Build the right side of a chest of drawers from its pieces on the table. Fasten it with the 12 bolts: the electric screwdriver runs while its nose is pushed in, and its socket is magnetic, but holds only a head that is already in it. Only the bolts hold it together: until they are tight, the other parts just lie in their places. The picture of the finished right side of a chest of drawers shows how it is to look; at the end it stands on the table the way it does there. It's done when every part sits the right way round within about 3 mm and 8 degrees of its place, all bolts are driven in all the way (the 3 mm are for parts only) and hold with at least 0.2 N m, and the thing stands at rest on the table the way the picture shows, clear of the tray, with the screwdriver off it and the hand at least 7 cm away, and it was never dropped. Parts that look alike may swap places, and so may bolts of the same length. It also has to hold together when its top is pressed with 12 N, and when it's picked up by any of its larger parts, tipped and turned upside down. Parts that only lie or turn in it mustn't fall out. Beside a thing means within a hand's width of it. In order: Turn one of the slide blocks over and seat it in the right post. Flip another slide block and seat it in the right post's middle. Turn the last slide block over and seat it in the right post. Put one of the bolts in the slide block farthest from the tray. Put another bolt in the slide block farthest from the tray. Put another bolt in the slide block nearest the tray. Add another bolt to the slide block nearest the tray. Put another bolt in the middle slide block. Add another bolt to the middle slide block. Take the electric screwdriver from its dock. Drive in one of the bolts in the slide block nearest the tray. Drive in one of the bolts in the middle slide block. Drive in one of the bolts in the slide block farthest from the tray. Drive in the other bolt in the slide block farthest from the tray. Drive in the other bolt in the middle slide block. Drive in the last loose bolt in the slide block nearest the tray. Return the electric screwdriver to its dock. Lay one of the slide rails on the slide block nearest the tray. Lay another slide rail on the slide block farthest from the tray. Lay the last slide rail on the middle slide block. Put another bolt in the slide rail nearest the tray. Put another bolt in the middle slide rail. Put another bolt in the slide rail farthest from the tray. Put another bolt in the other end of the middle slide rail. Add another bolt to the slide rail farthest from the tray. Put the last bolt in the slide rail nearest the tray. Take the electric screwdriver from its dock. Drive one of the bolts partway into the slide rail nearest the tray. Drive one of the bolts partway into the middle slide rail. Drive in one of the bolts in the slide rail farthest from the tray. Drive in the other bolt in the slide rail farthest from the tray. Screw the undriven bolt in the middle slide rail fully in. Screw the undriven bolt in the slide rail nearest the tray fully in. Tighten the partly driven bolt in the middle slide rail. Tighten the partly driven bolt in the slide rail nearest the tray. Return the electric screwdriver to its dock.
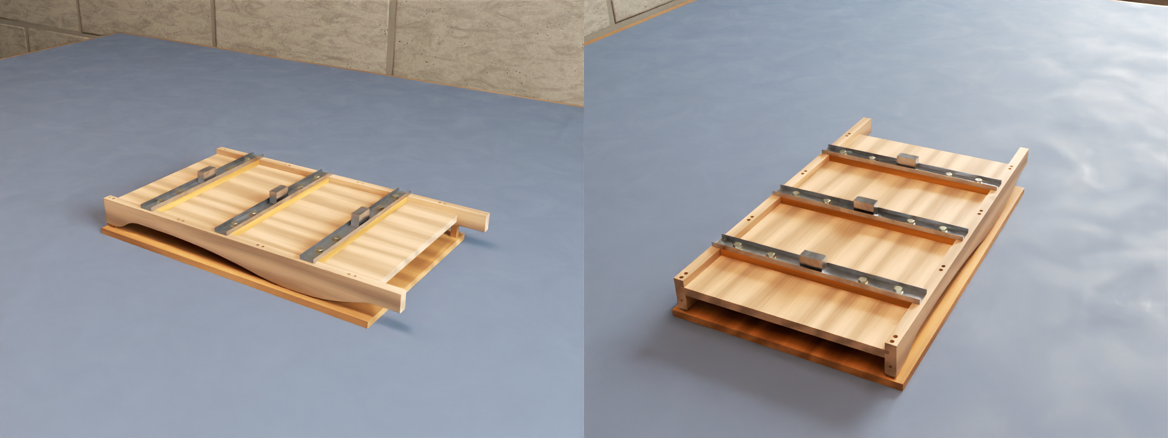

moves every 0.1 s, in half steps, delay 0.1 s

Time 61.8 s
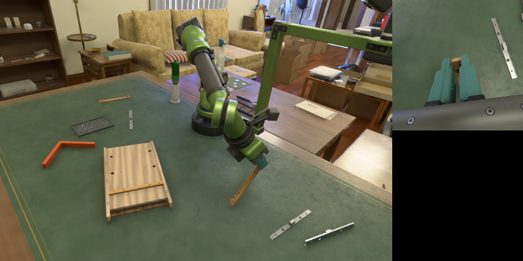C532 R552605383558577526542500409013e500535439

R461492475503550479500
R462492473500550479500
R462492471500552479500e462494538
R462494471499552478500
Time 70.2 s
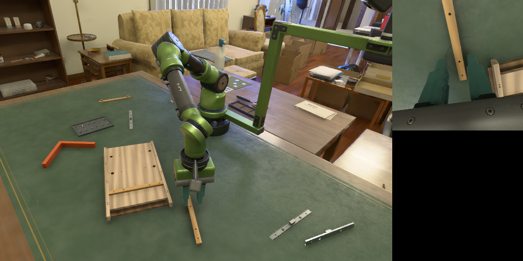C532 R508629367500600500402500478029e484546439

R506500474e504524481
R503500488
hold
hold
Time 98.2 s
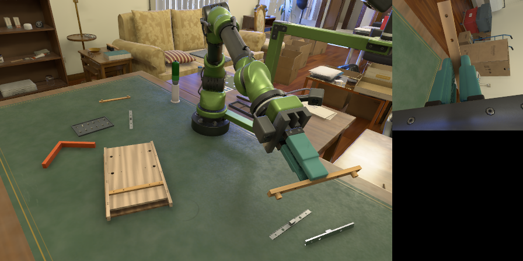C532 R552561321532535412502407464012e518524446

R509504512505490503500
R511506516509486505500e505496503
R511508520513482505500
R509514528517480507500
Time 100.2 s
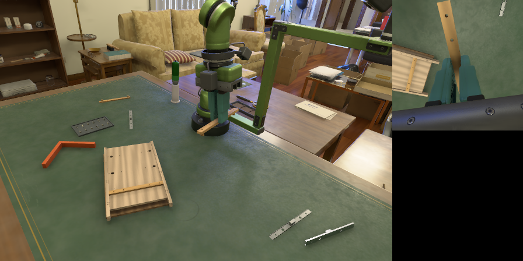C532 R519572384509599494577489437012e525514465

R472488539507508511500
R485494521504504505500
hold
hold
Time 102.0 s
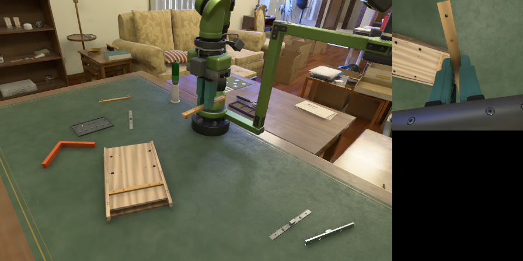C532 R512568394501600500575500434012e525512470

R463488504500466500500
R457500502499456502500
R452514502499450502500
R453524505500448500500
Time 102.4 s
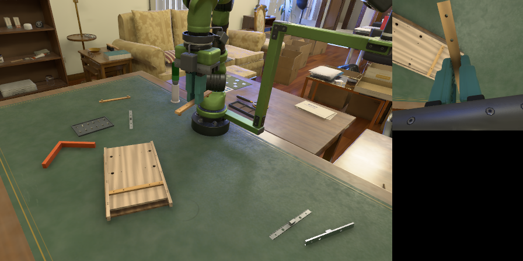C532 R505567394500600500588500453012e523512470

R456530504502446501500e496502491
R459534503499446502500
R461538503500446500500
R460540505500448500500
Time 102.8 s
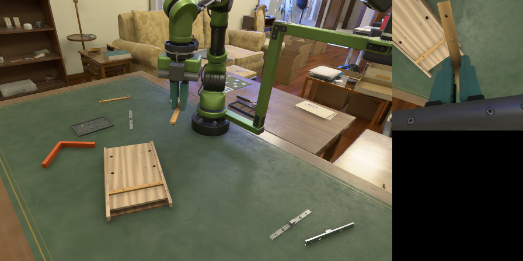C532 R495573395500600500600500492012e522513468

R460542505500448500500
R461542503500446500500
R464542502499446502500
R466544503499448502500
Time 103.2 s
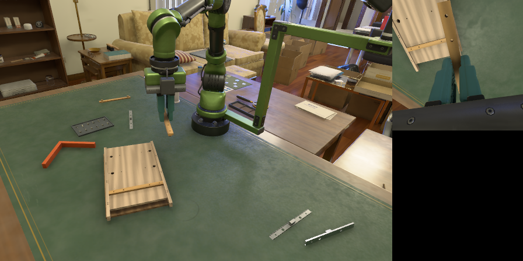C532 R486582396501600500595499532012e519514465

R465544505500448500500
R466544503500446500500
R466544503500446500500
R466546503500448500500
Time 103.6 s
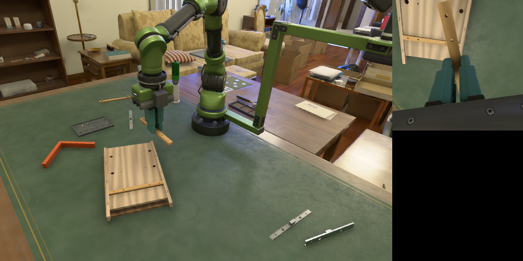C532 R478592396500600500575500567012e515516462

R466546503500448500500
R465546505499448502500
R467544504500446500500
R466544503500446500500e479514481
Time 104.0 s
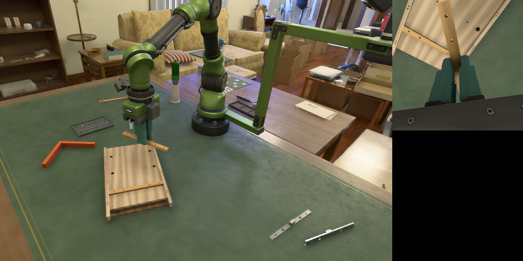C532 R472601397500600500547500588012e510518458

R466544503500448500500
R466542503500448500500
R466542503498448499500
R463540504497450501500
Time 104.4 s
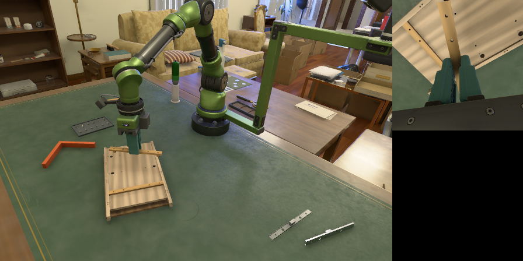C532 R463612398501600500503500600012e504522454

R463538504499454502500
R468530502500468500500
R477520503500482500500
R488510500500492500500
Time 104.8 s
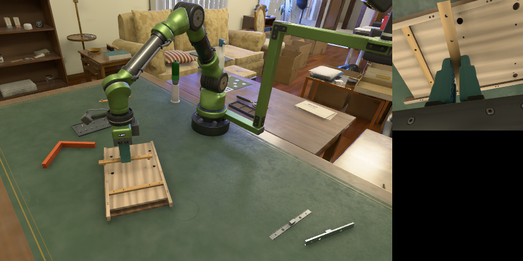C532 R455620399501600500471500596012e497525452

R496502500
hold
R500498500500500500500
R500500500
hold
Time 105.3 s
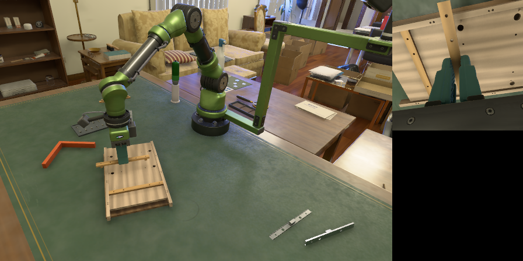C532 R454621399501600500467501594012e496526452

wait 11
R502502504497500501500
R506506506494500499500
R512516512487500495500e491488527
R519524518479500492500
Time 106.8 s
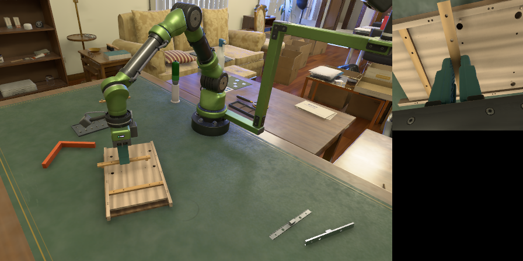C532 R455622400502600496467504594012e496526453

R520528521478500494500e478486545
R517526515482500494500
R511522509489500496500e479500525
R506518506494500499500
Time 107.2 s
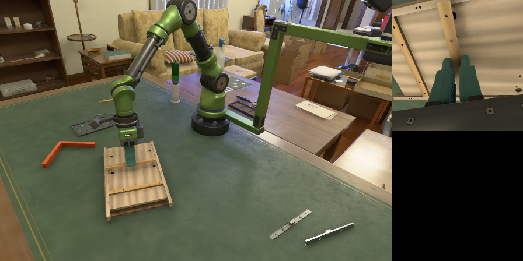C532 R459628403507598482468519593012e492523461

R501512503497500498500
R503508499e488504505
R501506498
R500508500e488504505
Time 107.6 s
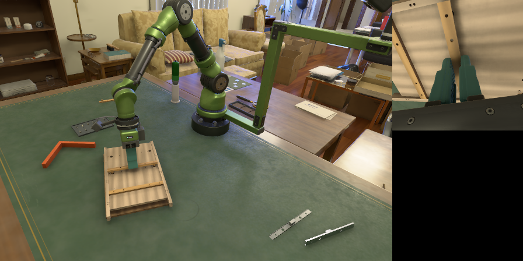C532 R459631404508598480468522592012e489524463

R497506501
R499504502
R499504502e491504507
hold
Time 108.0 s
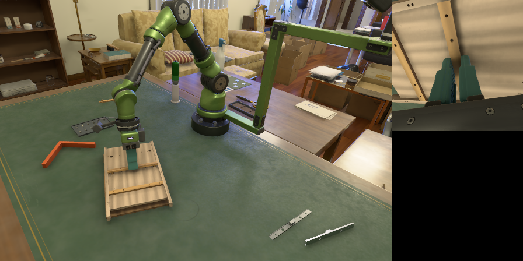C532 R459632404507598480468522592012e488524464

R501504503e490504506
R500504504
Re493504505
R502504504
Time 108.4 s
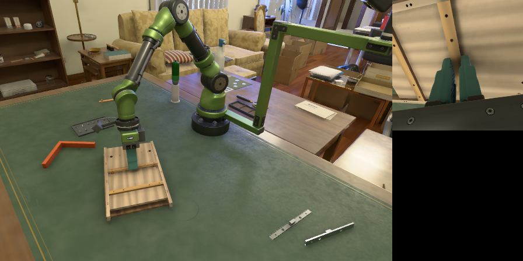C532 R459632404507598480468522592012e486525466

hold
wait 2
R502502501
R500502500506500501500
R498502499510500503500
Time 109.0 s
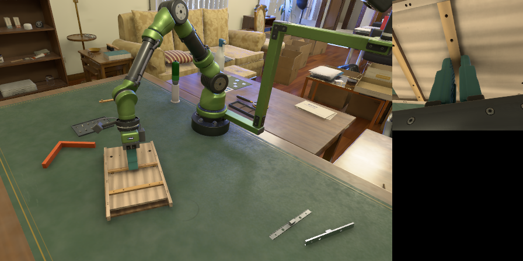C532 R459632404507598479468522592012e485525466

R498500499513500505500
R500500500518500506500
R501502498521500508500
R501502498521500508500
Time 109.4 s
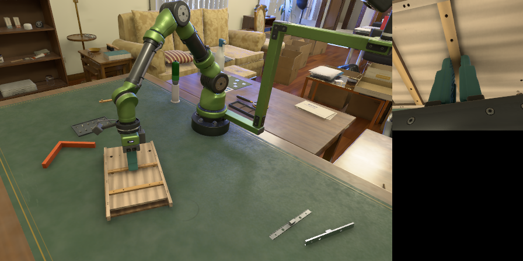C532 R459633404504599490467511594012e488526461

R501500498513500505500
hold
hold
hold
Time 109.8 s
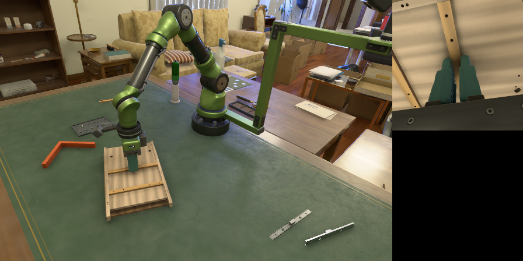C532 R459633404500600500467500594012e489527457

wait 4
R500502500
R500504500
R500506500
R500508500
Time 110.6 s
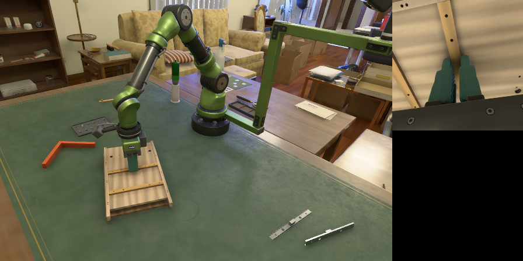C532 R459633404500600500467500594012e489527457

hold
R500506500
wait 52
R500506500500500500514
R500506500500500500512
hold
hold
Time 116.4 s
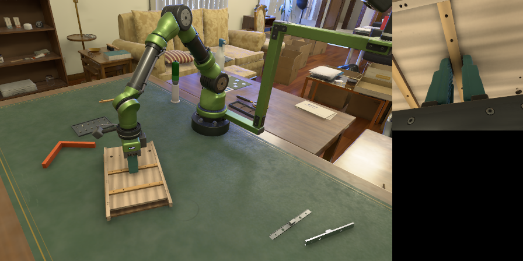C532 R459634404500600500467500594024e489527456

R501500498
R500494500
R501486503
R496474514500504500500
R491466532500510500500
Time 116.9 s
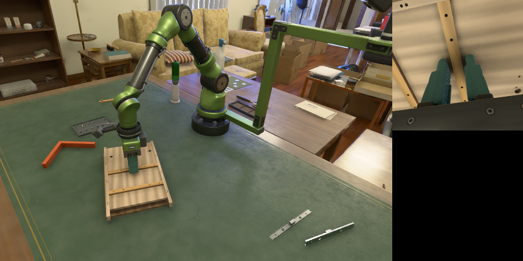C532 R459633404500600500467500594024e490527457

R482466554500522500500
R477472575501536498500
R474478584501548498500
R474484587500554500500
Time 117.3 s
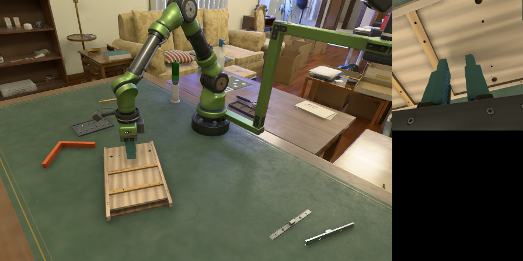C532 R456626415500600500483500599024e493521465

R473488589500556500500
R472488590500556500500
R472488590500556500500
R472488590501556498516
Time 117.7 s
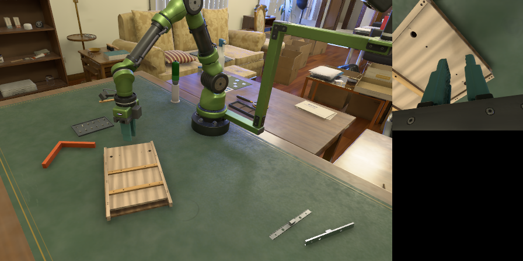C532 R450622435500600499525501597024e497517474

R472492590503556499500
R472494590502556501500
R472494590500556500500
R471494592500556500500
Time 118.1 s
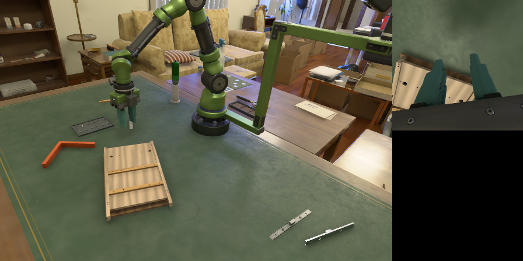C532 R444621455500600499564501577040e500515479

R471494592503556499500
R471496592501556498500
R470496591500556500500
R472496590502556501500
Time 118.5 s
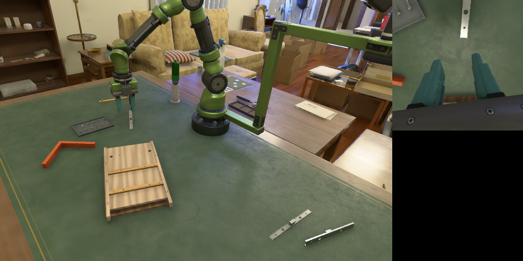C532 R438619472500600499588500548040e498515484

R472498590502554501500
R472498590500554500500
R472498590500556500500
R472498590500556500500
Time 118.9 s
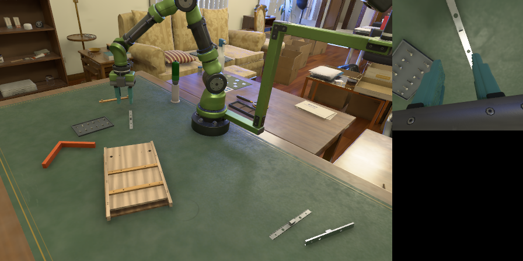C532 R431619495500600499600500502040e494516487

R471500592502556501500
R471500592502556501500
R474500591500556500500
R474500591500554500500
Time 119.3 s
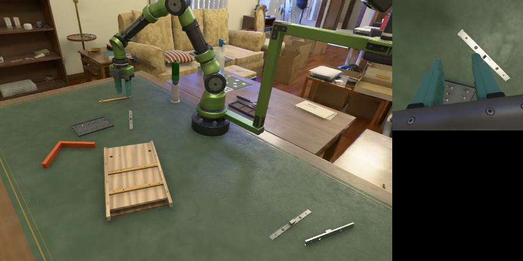C532 R425618515500600500591500459040e486520491

R473500589500554500500
R473500589502554501500
R474502587502550501500
R476502581500542500500
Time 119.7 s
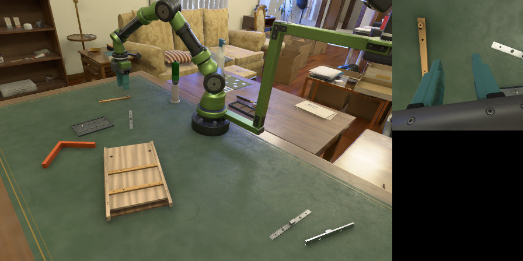C532 R419618535500600500567500426040e477526497

R481502561500526500500
R488502540502512501500
R496500519
R500500504
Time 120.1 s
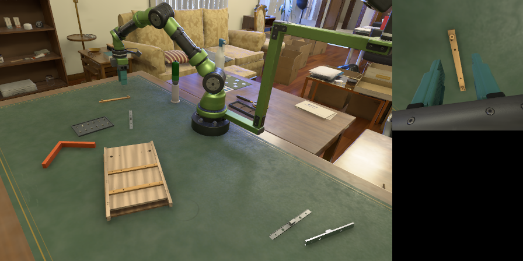C532 R415619549500600500549500413040e471533503

R498500499500500500500
hold
R500500500
hold
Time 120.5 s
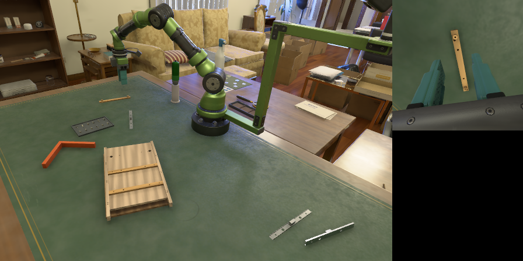C532 R415619549500600500548500413040e471533504

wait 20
R502504501498500503500
R503510502496500507497e503498499
R507526504491500516500e503498499
R511544504486500524500e504498509
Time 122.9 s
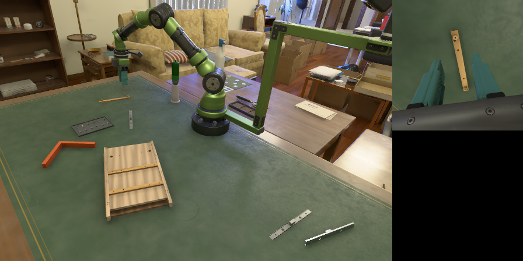C532 R415620550496600497549500413040e471533504

R514556508486500529500e502502517
R513560510487500527500e497510521
R511554509491500520497e491516520
R508546507493502512500e486520512
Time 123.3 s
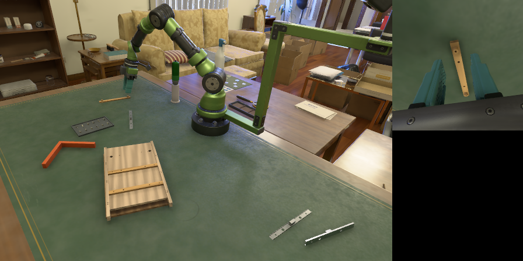C532 R418633552476596487549500413034e471534507

R505534503497502505497
R502522501499500502500e486514496
R500512500500500500497
R498508499500500500500e489510491
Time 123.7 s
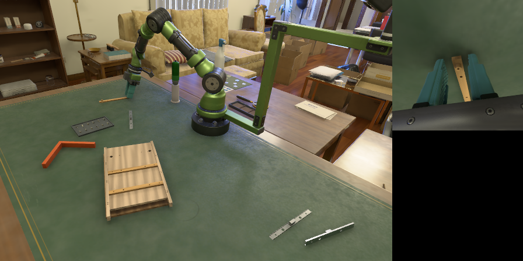C532 R419639552473595485548500412028e468538508

R498504499500500500497
hold
R500500500500500500497
hold
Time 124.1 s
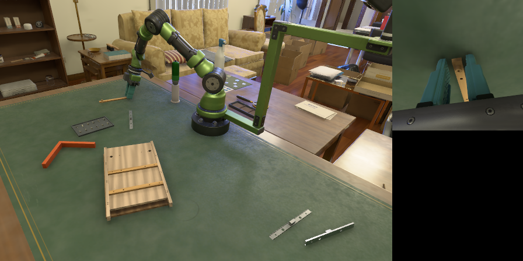C532 R419640552473595485548500412022e467539507

R500500500500500500497
hold
R500500500500500500497
hold
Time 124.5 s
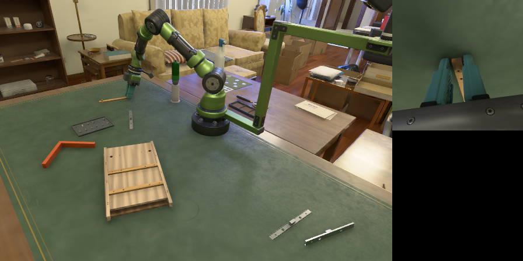C532 R419640552473595485548500412016e467539507

R500500500500500500497
hold
R500500500500500500497
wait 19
R500498500
R500494500
